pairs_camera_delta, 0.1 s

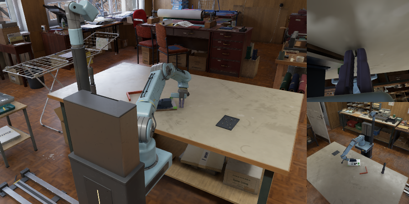R 193 28 1667, -7 100 3, 96 8 -27, 6. Base. Camera 1543, -2 -90 -44

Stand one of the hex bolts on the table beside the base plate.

position x=+0 y=+0 z=+0 grip=+15
